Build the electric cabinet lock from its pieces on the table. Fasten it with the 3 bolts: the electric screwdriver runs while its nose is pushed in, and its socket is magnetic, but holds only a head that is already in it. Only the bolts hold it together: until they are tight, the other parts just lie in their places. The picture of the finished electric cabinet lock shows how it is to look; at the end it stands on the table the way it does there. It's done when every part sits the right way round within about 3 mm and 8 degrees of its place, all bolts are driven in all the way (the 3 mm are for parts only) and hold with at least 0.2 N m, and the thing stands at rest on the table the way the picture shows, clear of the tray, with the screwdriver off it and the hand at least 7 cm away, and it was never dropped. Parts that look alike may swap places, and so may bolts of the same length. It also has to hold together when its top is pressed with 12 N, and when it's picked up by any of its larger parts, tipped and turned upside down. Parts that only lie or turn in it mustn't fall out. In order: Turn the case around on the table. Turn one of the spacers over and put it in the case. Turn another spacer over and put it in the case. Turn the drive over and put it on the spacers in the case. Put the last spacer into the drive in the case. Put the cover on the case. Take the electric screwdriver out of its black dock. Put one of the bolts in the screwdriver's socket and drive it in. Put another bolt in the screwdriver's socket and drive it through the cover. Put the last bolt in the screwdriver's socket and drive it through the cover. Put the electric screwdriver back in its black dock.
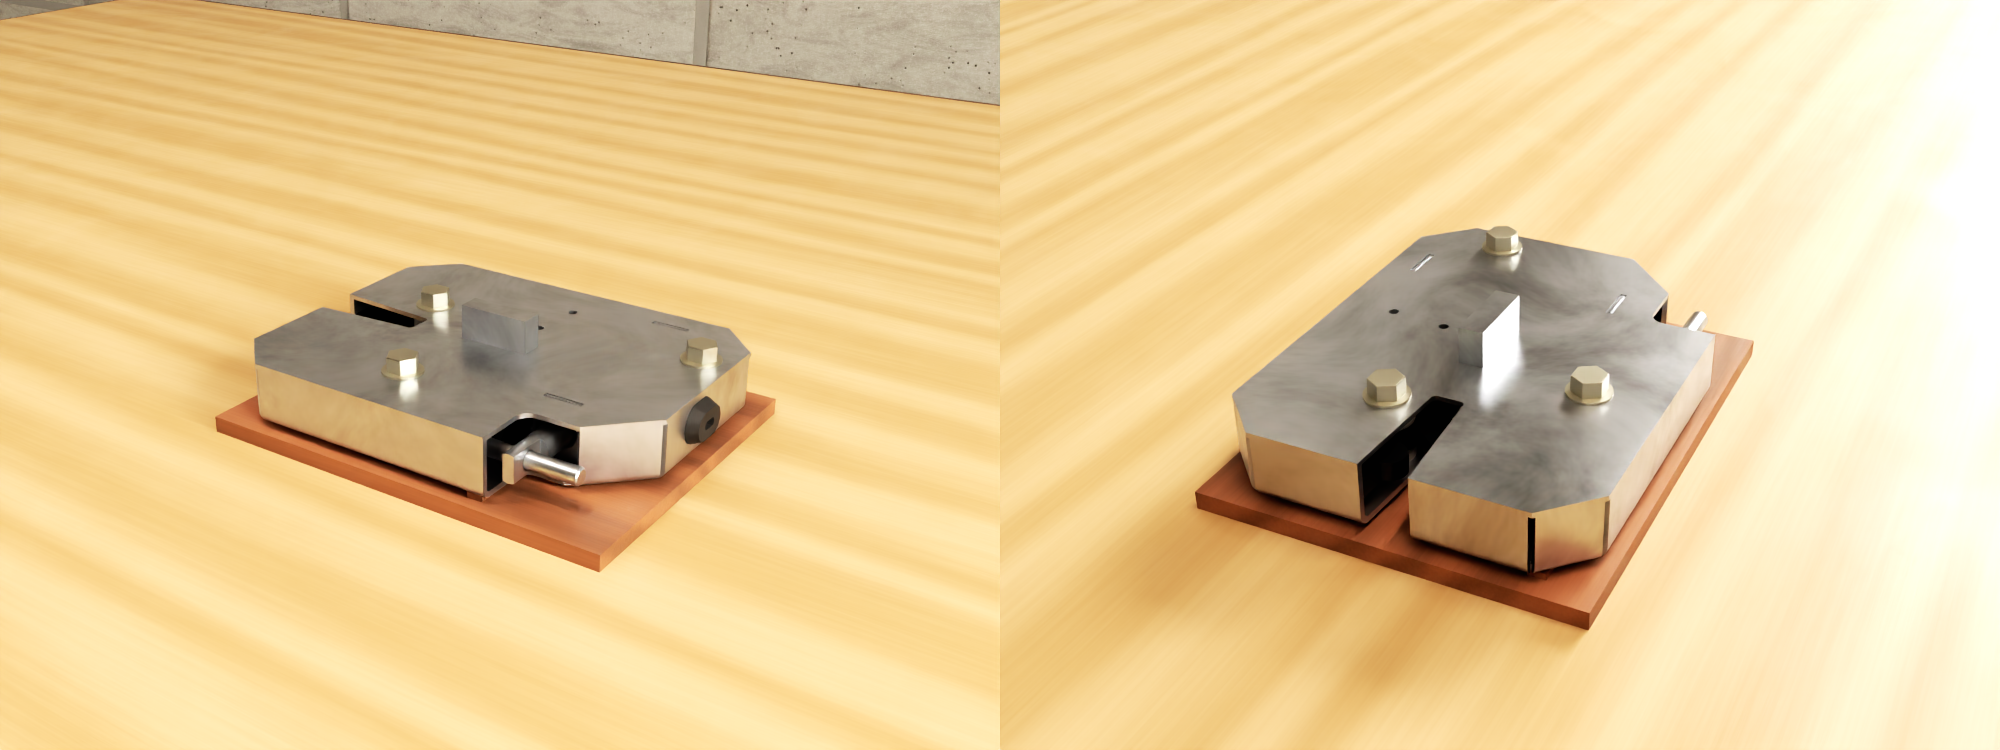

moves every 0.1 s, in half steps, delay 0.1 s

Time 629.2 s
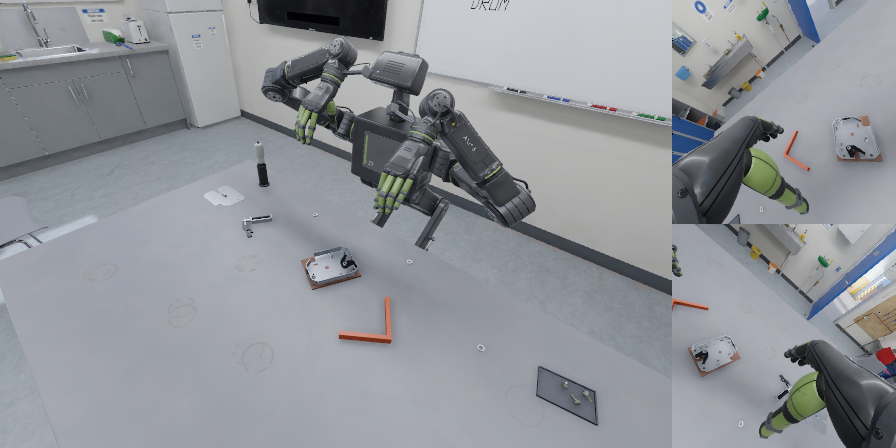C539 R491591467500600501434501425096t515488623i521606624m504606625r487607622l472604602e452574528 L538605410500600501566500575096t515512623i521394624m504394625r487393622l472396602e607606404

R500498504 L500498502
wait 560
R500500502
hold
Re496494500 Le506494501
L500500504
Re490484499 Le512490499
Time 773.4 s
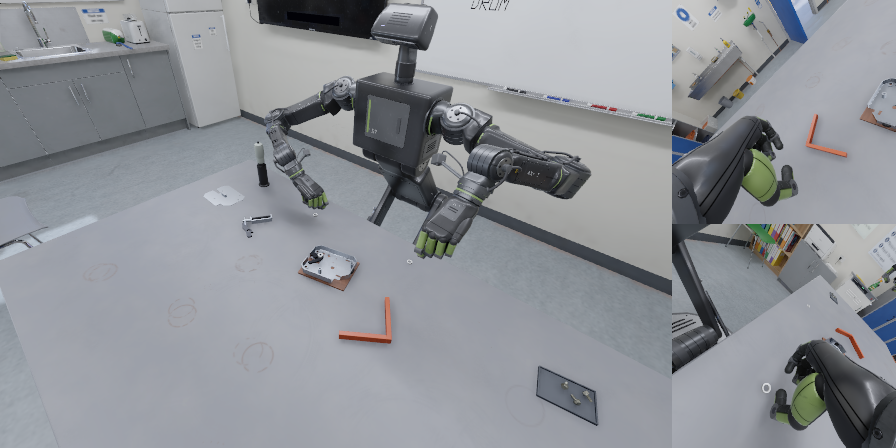C539 R484672486503600498586496450014t517526606i517568608m506544574r490540566l479539559e442620568 L557621376501600501576499565014t517474607i517432607m506456574r490460566l479461559e642595419

R500530504500490500500
R500528502500496500500
R500522502
hold
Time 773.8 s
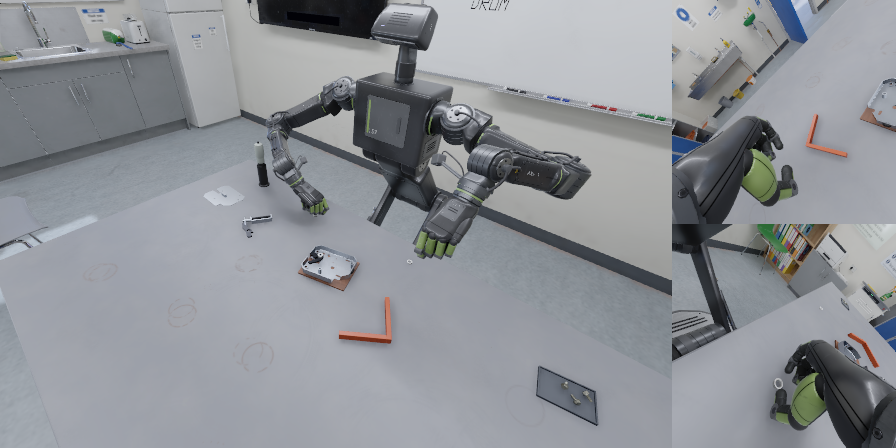C539 R484679486503600499590496456014t517526606i517568608m506544574r490540566l479539559e443623567 L557621376501600501576499565014t517474607i517432607m506456574r490460566l479461559e642595419

hold
hold
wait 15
R502502502
R502508502
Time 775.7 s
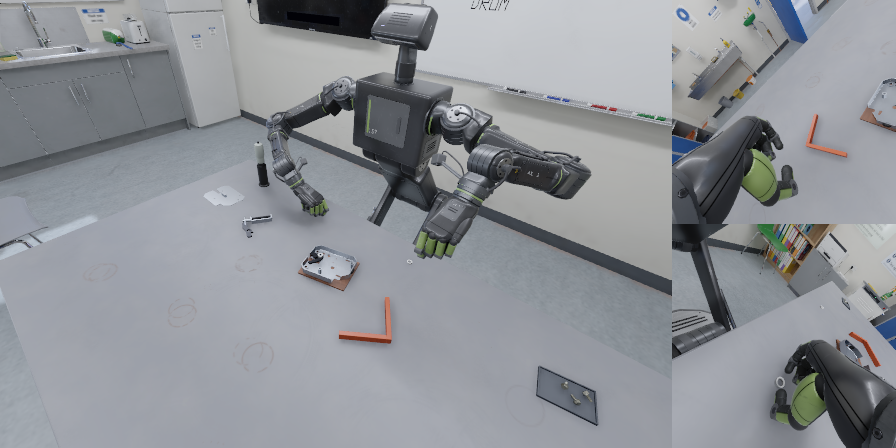C539 R484680486503600499590497456014t517526606i517568608m506544574r490540566l479539559e443624567 L557621376501600501576499565014t517474607i517432607m506456574r490460566l479461559e642595419

R502514502
R500512502
R500508502
R500506502
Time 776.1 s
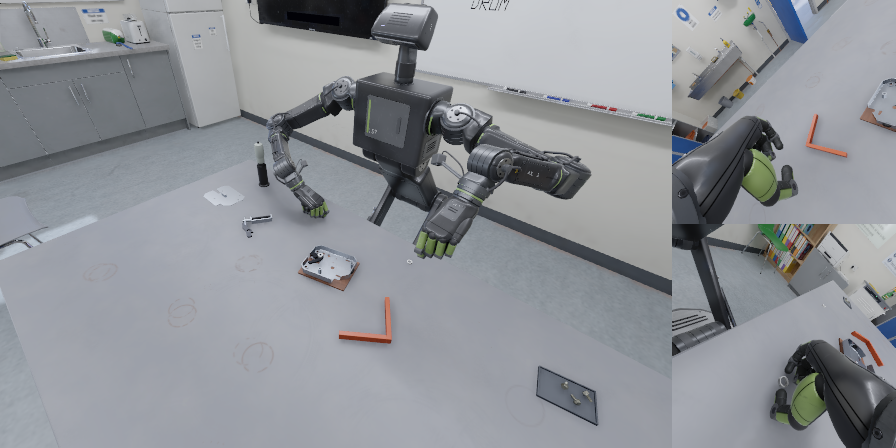C539 R484682486503600499590497456014t517527606i517568608m506544574r490540566l479539559e444625567 L557621376501600501576499565014t517474607i517432607m506456574r490460566l479461559e642595419

hold
R500502502
Rt500509501i501491501
Rt500501500i500498499
Rt500504499i500497498m500500498r500500498l500501499
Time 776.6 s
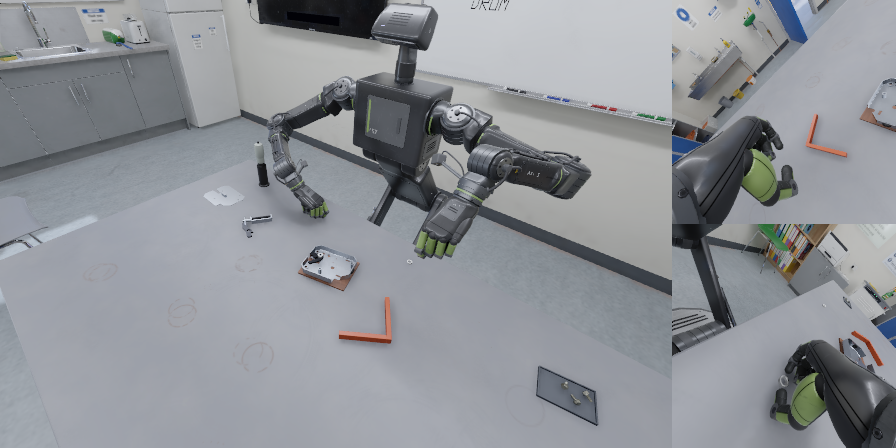C539 R484682486503600499590497456013t517528606i517566608m506544574r490540566l479539559e444625567 L557621376501600501576499565014t517474607i517432607m506456574r490460566l479461559e642595419

R502500502t501505498i501496498m500500497r500500497l501501497
Rm500500497
Rm500500497r500500497l501501497
Rt500504499i500496499m500500497r500500497l500500498
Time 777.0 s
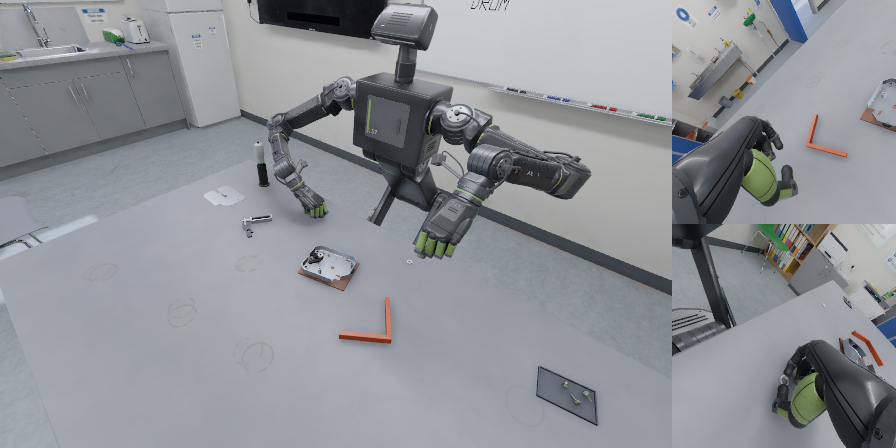C539 R484682486503600499590497456004t518534605i518561606m506544571r491540563l479540557e444625567 L557621376501600501576499565014t517474607i517432607m506456574r490460566l479461559e642595419

R500500502m500500497l500500498
R500502502m500500497r500500497l500500498
Rt501505499i501495499m500500497l500501498
Rm500500497r499501497l500501498
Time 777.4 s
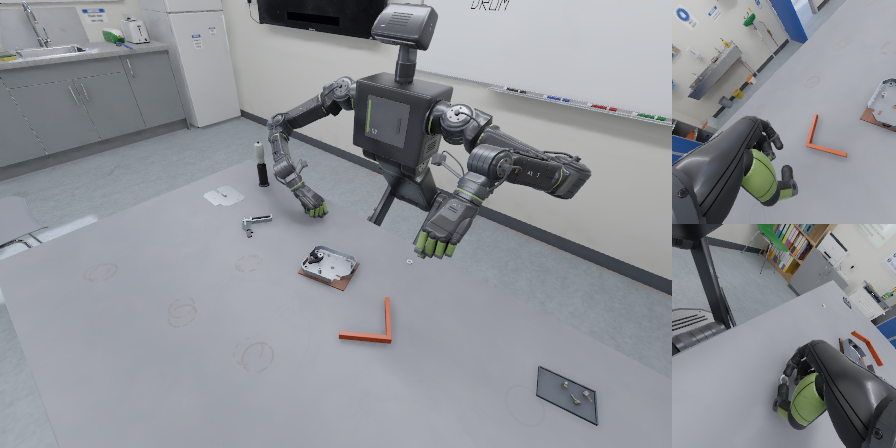C539 R484682486503600499590496456003t518534605i518561606m506544567r491540559l479540554e444625567 L557621376501600501576499565014t517474607i517432607m506456574r490460566l479461559e642595419

Rm500500497l500501498
Rt500505498
Rm500501498r500501499l500501499e516526504
Rl500501499
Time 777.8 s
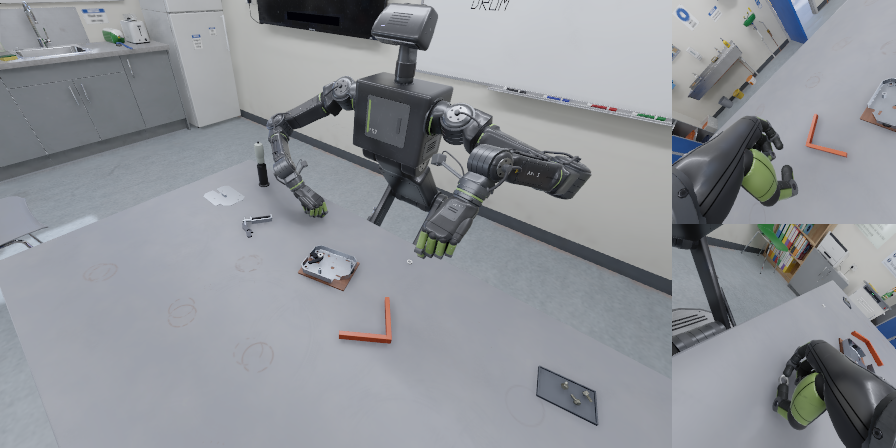C539 R484682486503600499590496456003t518534605i518561607m506544564r490541557l478541552e444625567 L557621376501600501576499565014t517474607i517432607m506456574r490460566l479461559e642595419

Rr500502499
Ri501495498
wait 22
Ri500495497
hold
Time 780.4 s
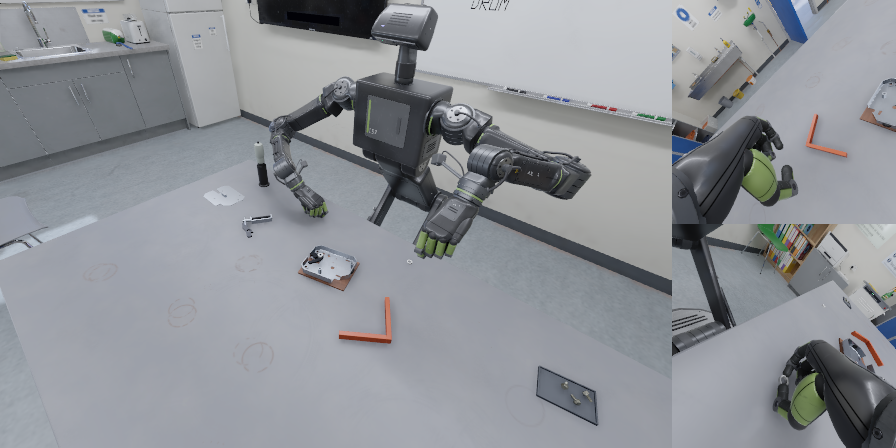C539 R484682486503600499590496456004t518534605i519561607m506545563r490543556l478542551e446628568 L557621376501600501576499565014t517474607i517432607m506456574r490460566l479461559e642595418

Rt501505499
R500500502 L500498502502502502500
R500492502i501495498 L495498508505502509500
R500482502498500498500 L488496515511502515500
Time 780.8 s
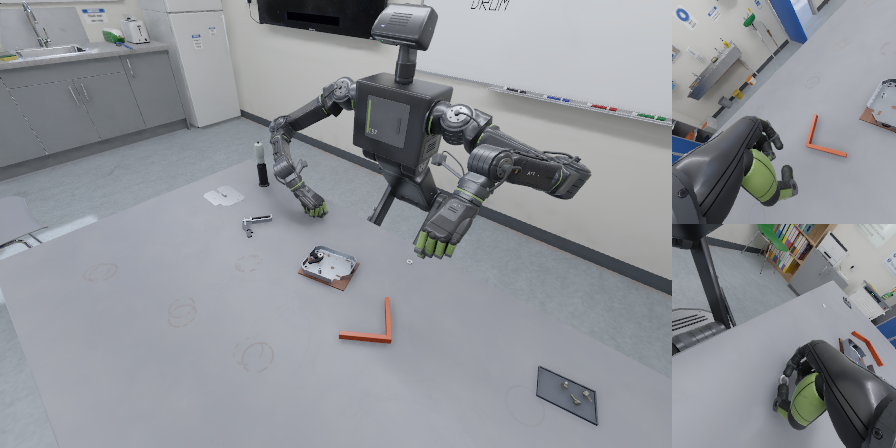C539 R484682486503600499590496456004t518534606i518561607m506545563r490543556l478542551e446628568 L557621376500600501577499564014t517474607i517432607m506456574r490460566l479461559e642595419

R500474502494500495500 L482498522514504524500
R500466502493498493500t501506497i501495498 L477500526517506528500
R500450502485498486500 L475502530519508530500
R498434500476496481500 L475502528519506532500
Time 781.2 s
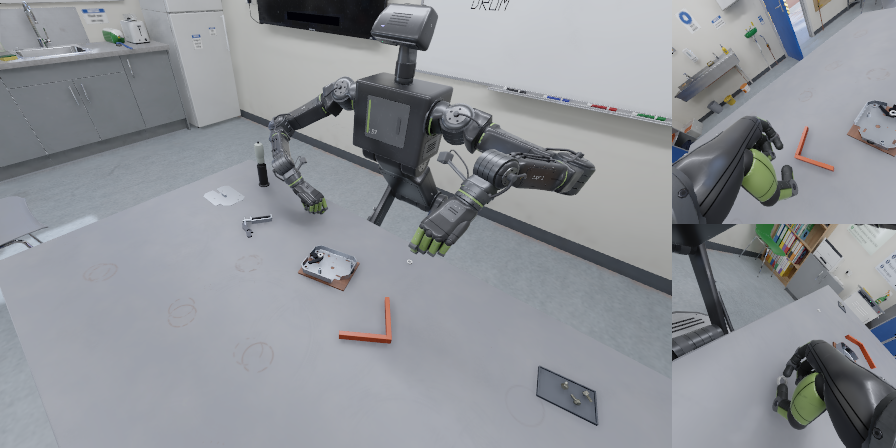C539 R484677486506600496590492457004t518534607i518560607m506545563r490543556l478542551e445626569 L552621380485598511578505562014t517474607i517432607m506456574r490460566l479461559e645593421

R501426492472496477500 L475502528517506532500
R506426481470496475500 L475500528517506532500
R509432469470494475500t500506497 L475500528519506530500
R512440459472494475500 L477500528519506530500
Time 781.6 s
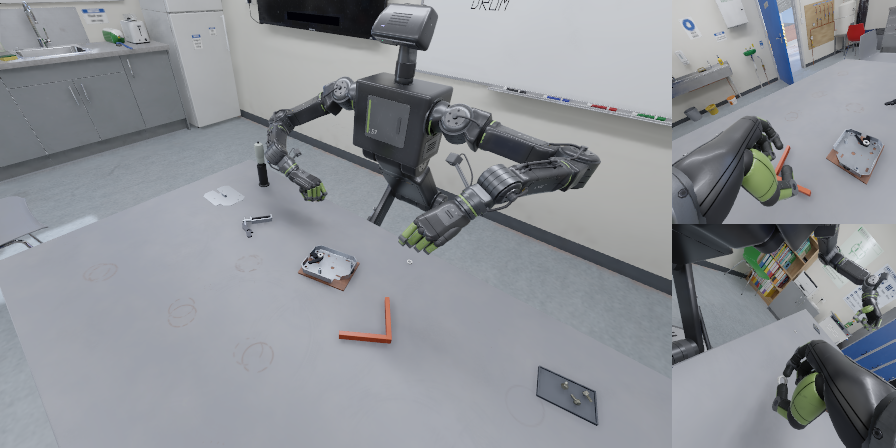C539 R485662483523595477588470463004t518534606i518560607m506545563r490543556l478542551e445624574 L546621386463589525579516559014t517474607i517432607m506456574r490460566l479461559e649590424

R515448449472494475500 L475502528519506532500
R516456443470496475500 L475504528519506532500
R516460439470496475500 L475504528519506532500
R519464436470496475500 L477504526519506530500
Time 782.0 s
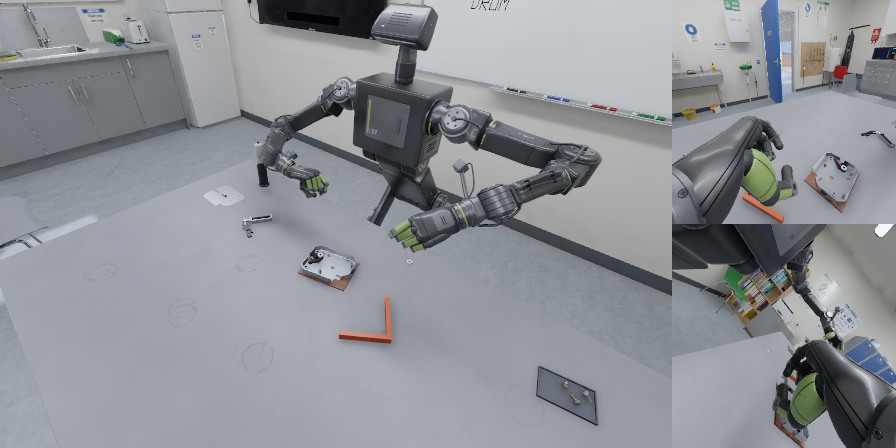C539 R489650472541582459581447475004t518534606i518560607m506545563r490543556l478542551e447630568 L539622392445574538576526559014t517474607i517432607m506456574r490460566l479461559e650590425

R521466436470496477500e524538442 L475504528519506530500
R522468440472496477500 L471504529519508532500
R520470444472496477500 L473504529517506530500e486566501
R518474446474496477500 L477504528517506528500
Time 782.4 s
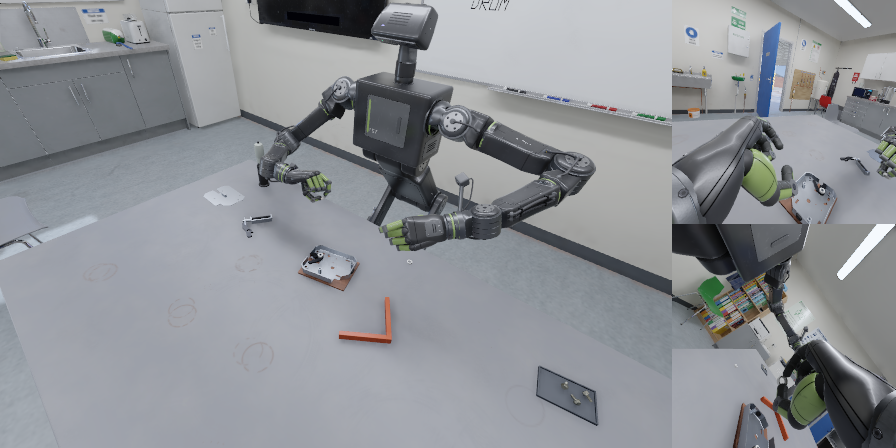C539 R494641457556562445570429491004t518534606i518560607m506545563r490543556l478542551e453639555 L533622398432553550572536560014t517474607i517432607m506456574r490460566l479461559e648597424

R518472444474496477500 L477506528517506528500e480592516
R518470440472496477500 L473506527517506530500
R520468438470496477500 L471508529517506532500e463610530
R522470438470496477500 L469504531517506532500e456612536
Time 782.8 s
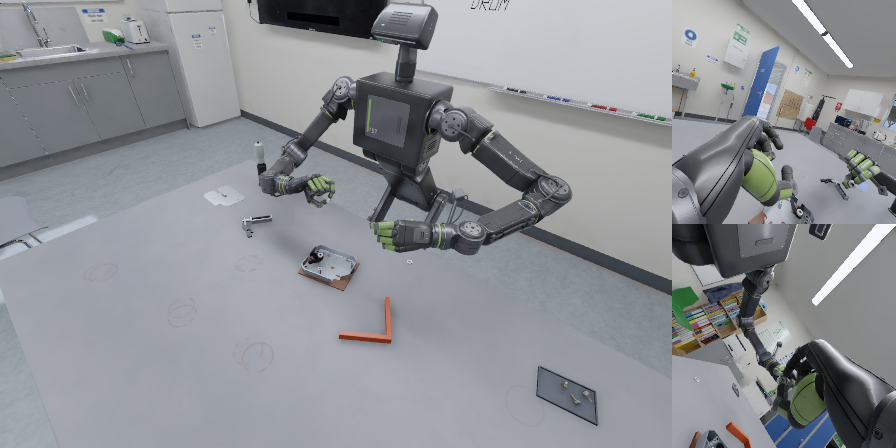C539 R499635443567539437556418509004t518534606i518560607m506545563r490543556l478542551e461645541 L527623404425531559566543562014t517474607i517432607m506456574r490460566l479461559e644616427

R522468438470496477500 L471504531519506530500
R524468438472496477500 L471502527517506528500e446588541
R522472446476496479500 L471500527512504519500e450570537
R516478459482498484500 L473500531505502509500e463548528
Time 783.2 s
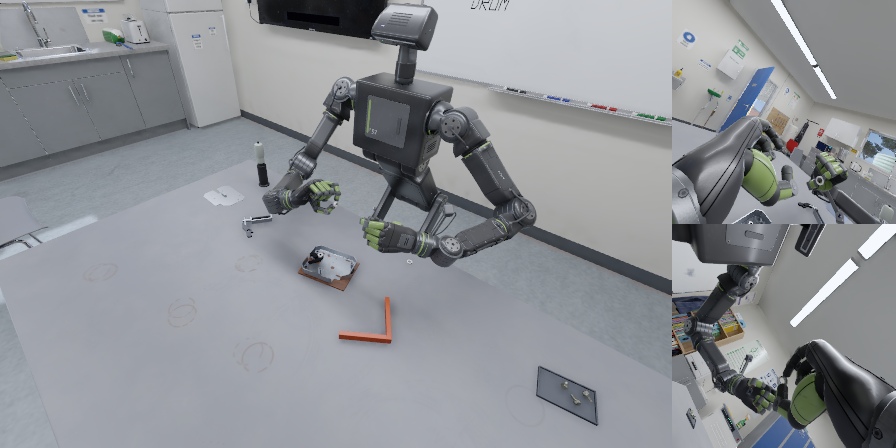C539 R504627429574512434540413529004t518534606i518560607m506545563r490543556l478542551e472647522 L521624410424505564558549565014t517474607i517432607m506456574r490460566l479461559e633638435

R508486477489500491500 L470498533502500504500
L466498535e472528517
R500496502 L464498537e470528517
R500498504500500500500 L466496533e470524517
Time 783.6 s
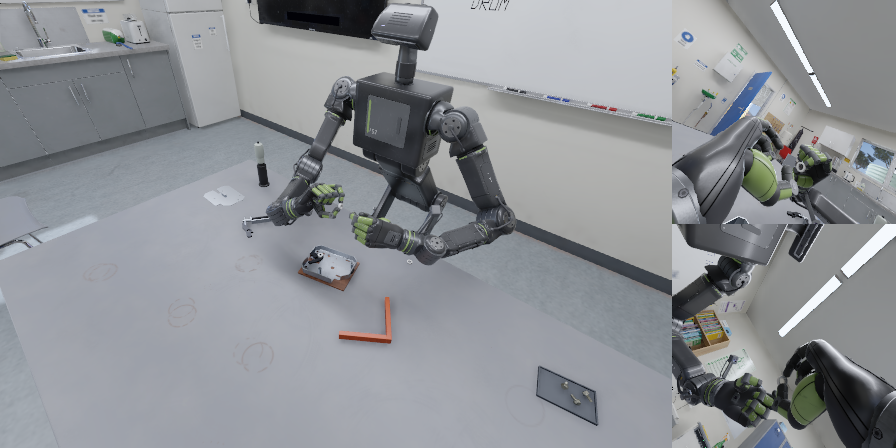C539 R507624422576500435532413538004t518534606i518560607m506545563r490543556l478542551e477645514 L514624416424499565556550566014t517474607i517432607m506456574r490460566l479461559e626646440

L478496522
L491498509
hold
hold
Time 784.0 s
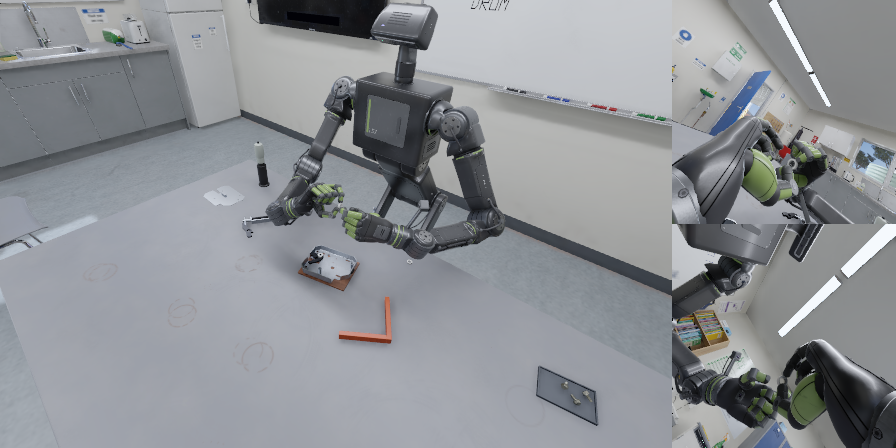C539 R507624423576500435532413538004t518534606i518560607m506545563r490543556l478542551e477645514 L509624420424499565556550566014t517474607i517432607m506456574r490460566l479461559e622650442

hold
hold
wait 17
L495498508496496496500
L493498513491492491500
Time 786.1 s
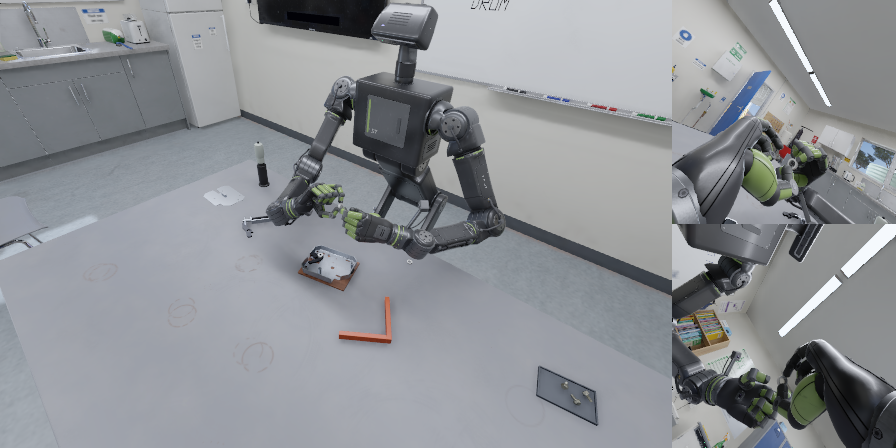C539 R507624423576500435532413538004t518534606i518560607m506545563r490543556l478542551e477645514 L509624420424499565556550566014t517474607i517432607m506456574r490460566l479461559e622650442

L492498515491492489500
L494500516491492489500
L495500514
L493500511
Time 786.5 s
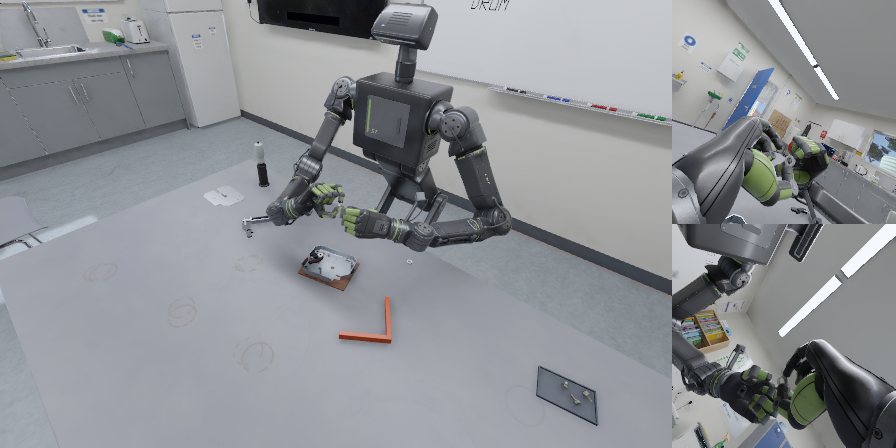C539 R507624423576500435532413538004t518534606i518560607m506545563r490543556l478542551e477645514 L507625423421509560556550566014t517474607i517432607m506456574r490460566l479461559e626646440

L489500509
Rt501506496 L489500507
L493498505
hold
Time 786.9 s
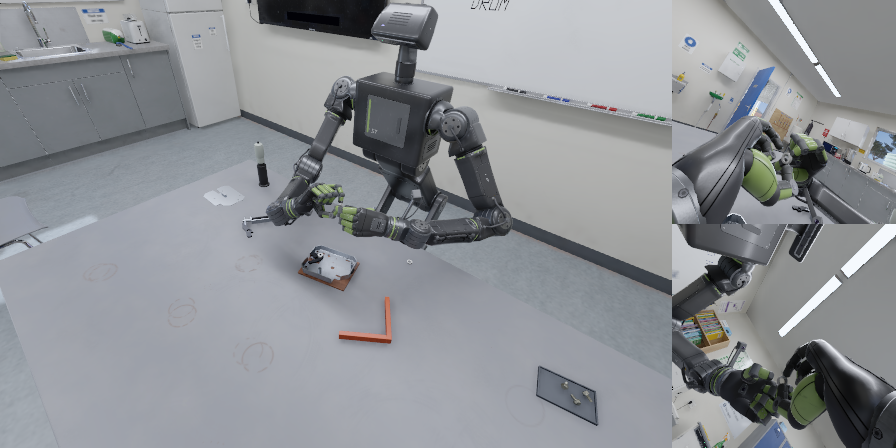C539 R507624423576500435532413538004t518534606i518561607m506545563r490543556l478542551e477645514 L505625424421510560556550566014t517474607i517432607m506456574r490460566l479461559e625647440

Rt500506497
Lt500495500i500504500
Li501510501
Li501507501
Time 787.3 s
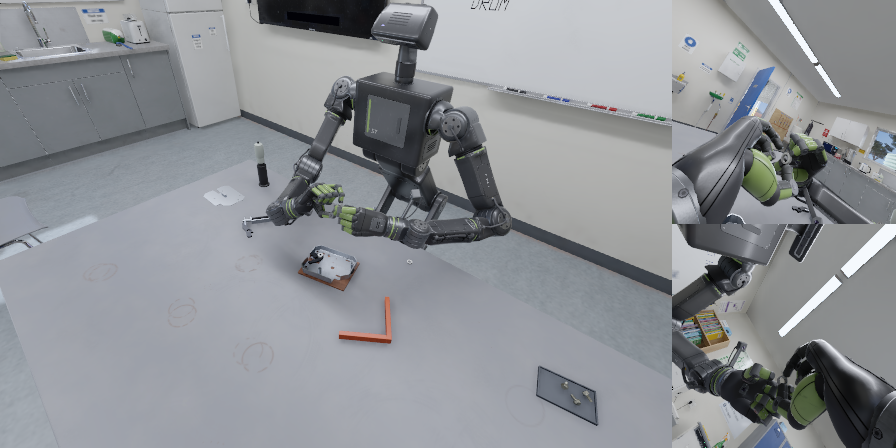C539 R507624423576500435532413538004t518534606i518561607m506545563r490543556l478542551e477645514 L505625424421510560556550566013t517473607i517433607m506456574r490460566l479461559e624647440

Li501505500
Lt500499500i500503500
Lt500498500
Lt500497500i500501500
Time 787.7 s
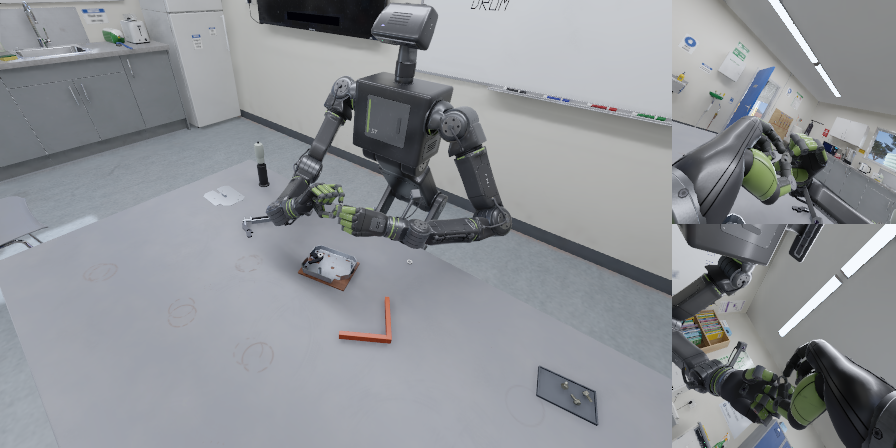C539 R507624423576500435532413538004t518534606i518561607m506545563r490543556l478542551e477645514 L505625424421510560556550566005t517468607i518441609m506456574r490460566l479461559e624647440

Lt500497500i500502499
Lt501498499i501504498r500500499
Lt500497498i501506497m500500497r500500497l500500498
hold
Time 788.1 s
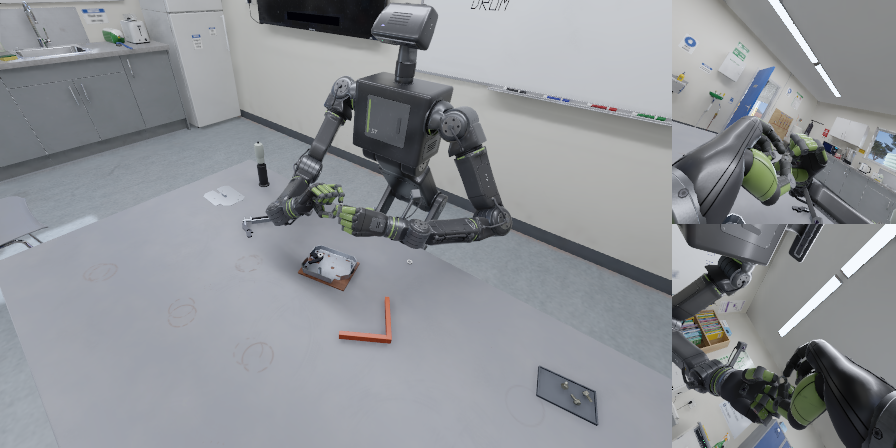C539 R507624423576500435532413538003t518534606i518561607m506545563r490543556l478542551e477645514 L505625424421510560556550566003t518467607i518441609m506456574r490460566l479461559e624647440

Lt500496497i501506497m500500497r500500497l501500497
Lt500495497i501506497m500500497r500500497
Lt500494497i501507497m500500497l501499498
Lm500500497r500500497l500500498
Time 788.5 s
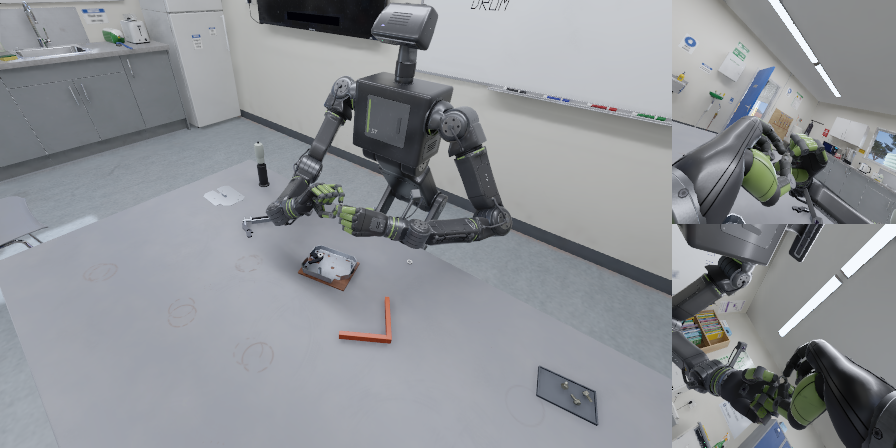C539 R507624423576500435532413538004t518534606i518561607m506545563r490543556l478542551e477645514 L505625424421510560556550566003t518467607i518441608m506456569r490460562l479461556e624647440

Lm500500497l500500498
Lt501494497m500500497r500499497l500500498
Lm500500497l500499498
Lm500500497r500499498l500499498
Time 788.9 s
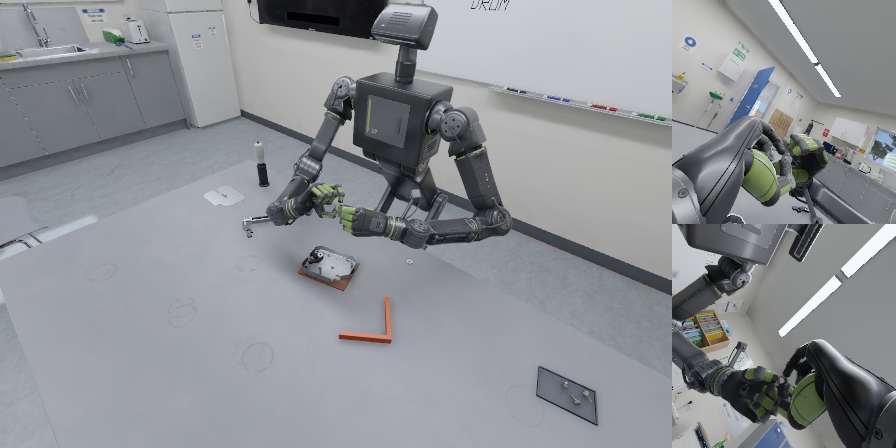C539 R507624423576500435532413538004t518534606i518561607m506545563r490543556l478542551e477645514 L505625424421510560556550566003t517467607i518441609m507456566r490459559l479460553e624647440

Lm500499498r500499498
Ll500499499
Lm500499499r499499499l500499499
Lr499499499
hold
Lr500499499
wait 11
Rt500504498i500496499
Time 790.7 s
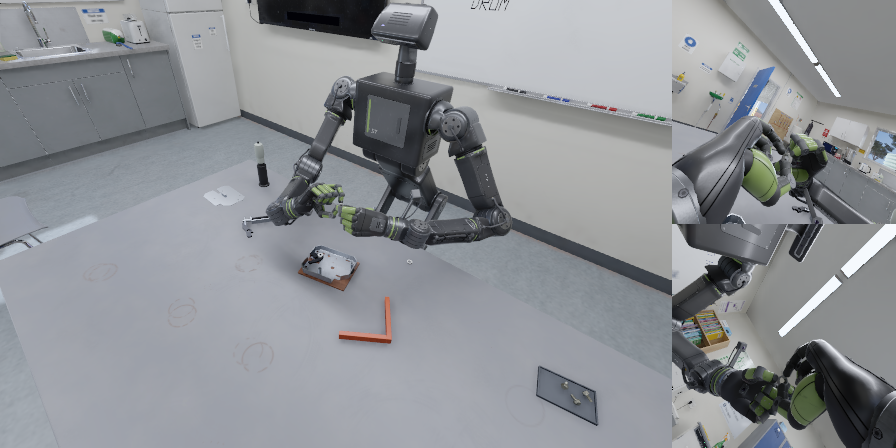C539 R507624423576500435532413538004t518534606i518561607m506545563r490543556l478542551e477645514 L505625424421510560556550566004t518467607i518442609m507455563r490457556l478458551e624647440

Rt500501500i500499500
R496496504t500498500i500502500
R487498513t500496500i500504500
R478498522t500493500i500507500m500500501r500500501l500500501
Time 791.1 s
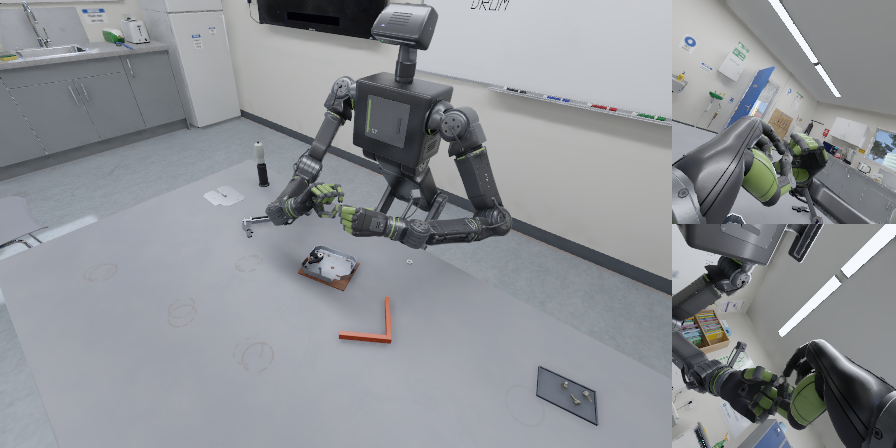C539 R506623423576500435532413538005t518534606i518561607m506545563r490543556l478542551e477645514 L505625424421510560556550566004t518467607i518442609m507455563r490457556l478458551e624647440

R475498526i499505500m500499505r500500503l501498503
R479498524t499496500m500498507r500499503l501497504
Rm500498508r500498506l500499503
R497500506m500500506r500499504l500499502
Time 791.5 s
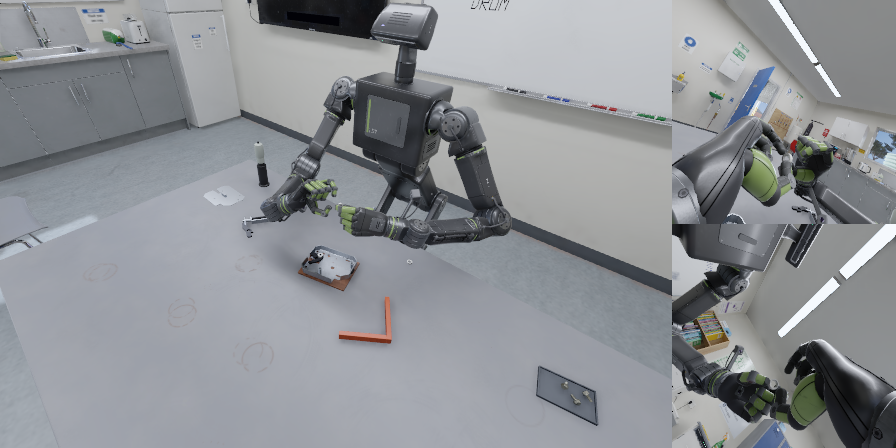C539 R501624427576500435532413538013t518527606i517567607m506543568r490542559l479540554e475646517 L505625424421510560556550566004t518467607i518442609m507455563r490457556l478458551e624647440

Rm500501504r500500504l500500502
R500498502r500500502
Rr500500502l500500502
Rm500500501r500500502
Rr500500502l500500502 Lt500493496
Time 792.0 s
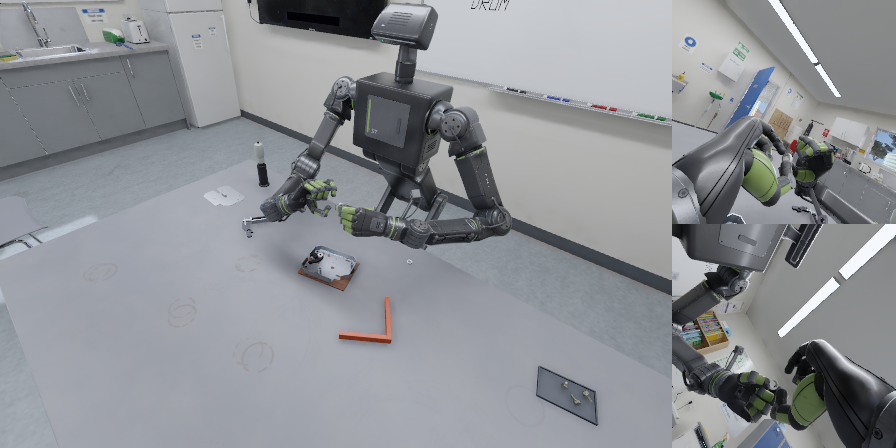C539 R501624427576500435532413538014t517527606i517567607m506544574r490541564l478540557e475646518 L505625424421510560556550566004t518467607i518442609m507455563r490457556l478458551e624647440

hold
Rr500499501 L500498502
Rl501500501
Lt500494497
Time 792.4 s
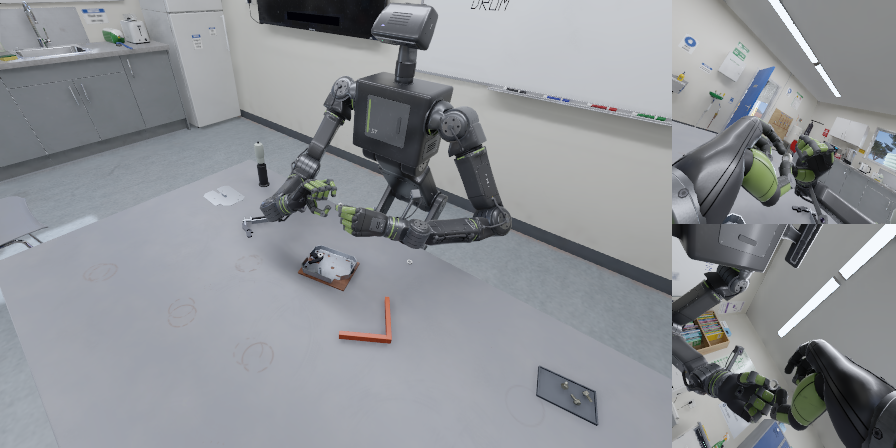C539 R501624427576500435532413538014t517527606i517567607m506543574r490540566l478540559e475646518 L505625424421510560556550566004t518467607i518441609m507455563r490457556l478458551e624647440

hold
hold
hold
hold
Lt500495497
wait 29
R497498506 L500498502498500500500
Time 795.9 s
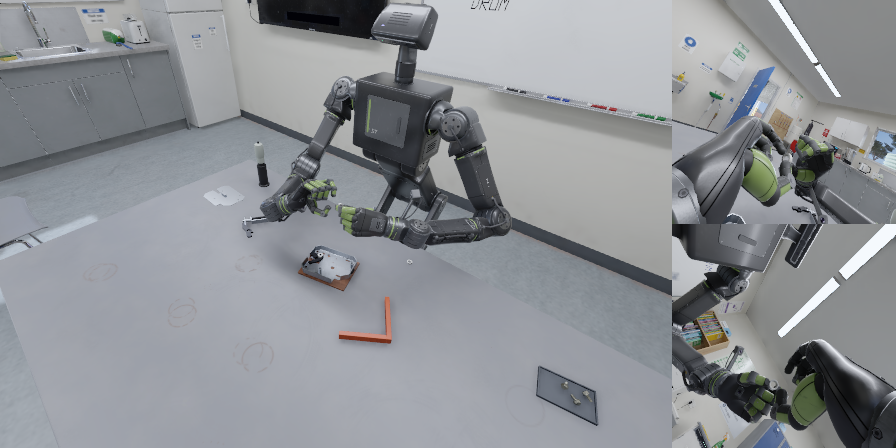C539 R501624427576500435532413538014t517527606i517567607m506543574r490540566l479539559e475646518 L505625424421510560556550566004t518467607i518441609m507455563r490457556l478458551e624647440

R484496516e485498512 L498504500492502495500
R469494529 L494512497485508492500
R462488532506504501500 L491518493477512490500
R467480531516510502500 L489522493471514487500
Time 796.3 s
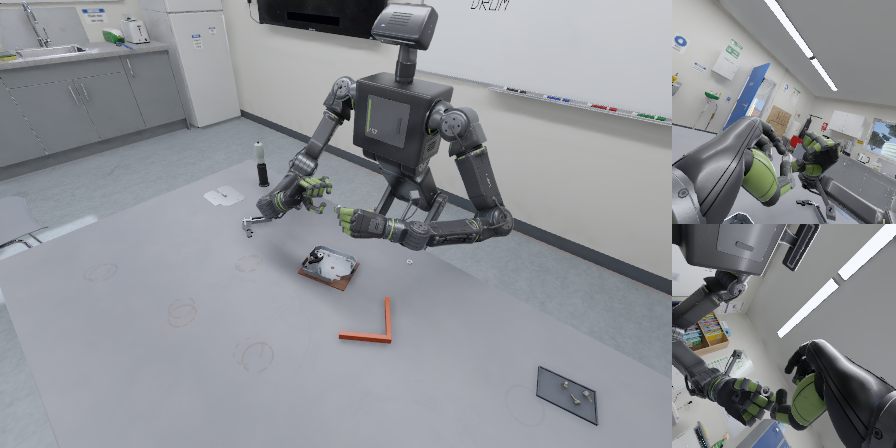C539 R497623431575500434532413537014t517527606i517567607m506543574r490540566l479539559e472646520 L504628423424518562561553560004t518467607i518441609m507455563r490457556l478458551e624645437

R468480535524514504500e480514562 L489526493469514485500
R466484541528518505500 L489528493469514485500
R460486540530520503500 L487528493469514485500
R458488538530520503500 L487526493469514485500i502507496
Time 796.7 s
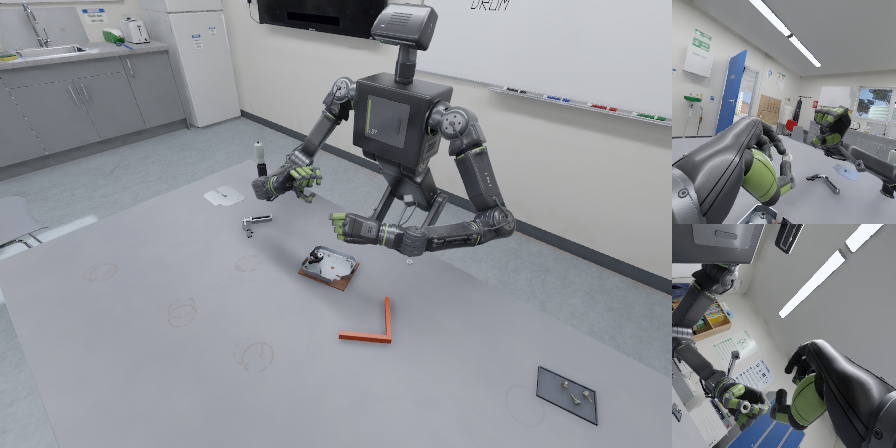C539 R489620438567516427539409516014t517527606i517567607m506543574r490540566l479539559e467649534 L502635421433540563572556540004t518467607i518442609m507455563r490457556l478458551e620640429

R458492540530520505500 L487526491469514485500
R459496542530520505500 L489528491469514485500
R460496540530520503500 L489528491469512485500
R460494536530520503500 L487526491471512485500
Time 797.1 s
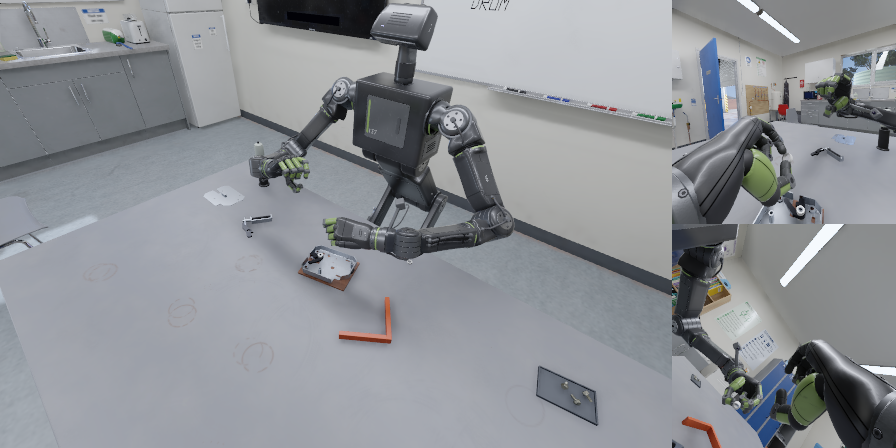C539 R479620446554536424542410488014t517527606i517567607m506543574r490540566l479539559e459645550 L500642419446561558582554519004t518467607i519441609m507455563r490457556l478458551e614636423

R460494536530520505500 L485526490471514485500
R460494538530520505500 L485526490469514485500
R460494538530520505500e463436563 L484526494469514485500
R460492536530520505500 L484526494469514485500
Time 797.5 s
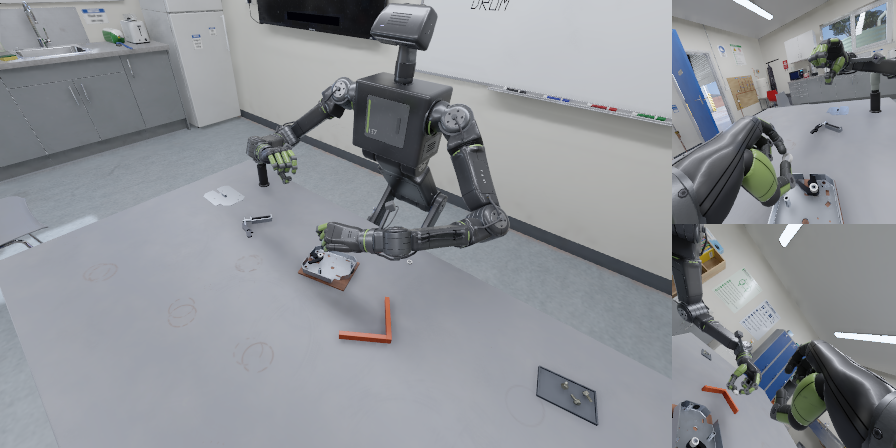C539 R469620454541555427541418461014t517527606i517567607m506543574r490540566l479539559e451636565 L497649416460578547589546499004t518467607i519441609m507455563r490457556l478458551e607632418

R460492536530520505500 L484526494469514487500
R460494538532520505500 L486528495469514487500e465478484
R458494536532520505500 L486528495469514485500
R458496534530520505500 L486526497469514485500
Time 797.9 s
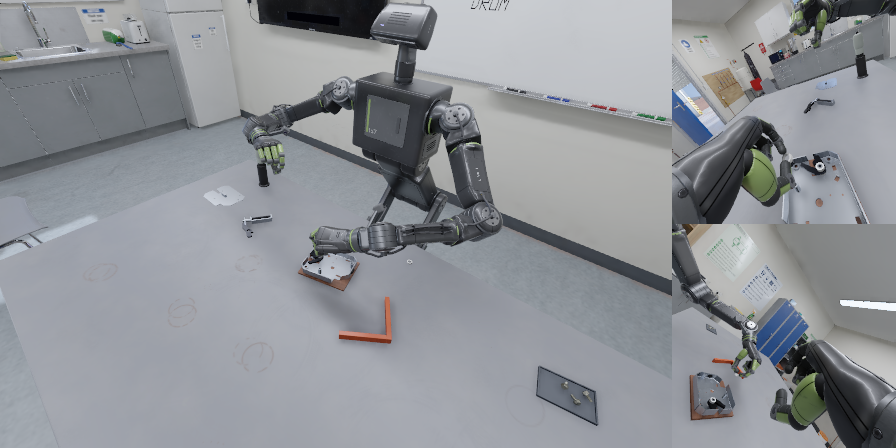C539 R459620462528573437537431437014t517527606i517567607m506543574r490540566l479539559e444620577 L494656414474591532592533480004t518467607i519441609m507455563r490457556l478458551e600628414

R460500532530518503500 L488528497471514485500
R462500532532520505500 L490530497471514487500
R462496532532520505500 L494530497471514487500
R462492532530520505500 L496528498473512487500
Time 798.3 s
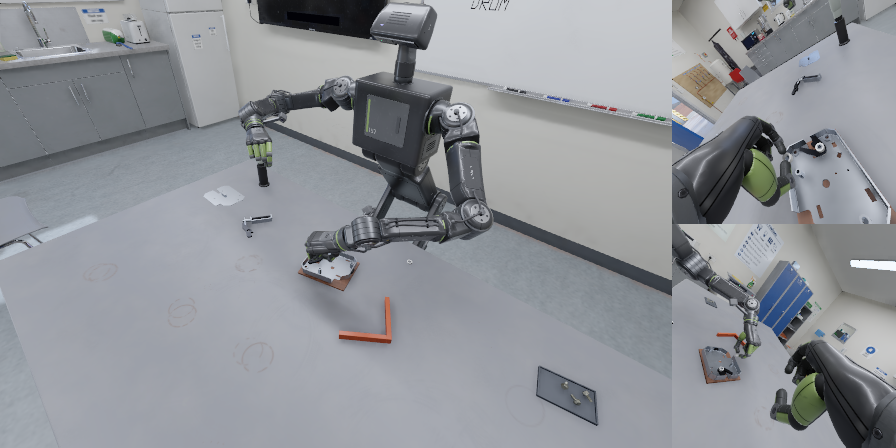C539 R449621470516586452528450418014t517527606i517567607m506543574r490540566l479539559e442607584 L491663412487598513592517464004t518467607i519441609m507455563r490457556l478458551e592625413

R459494532530520505500 L500524500479508490500
R458496534532520505500 L502518502486506495500
R460496536532520505500 L502518502
R460494536532520505500 L502520500
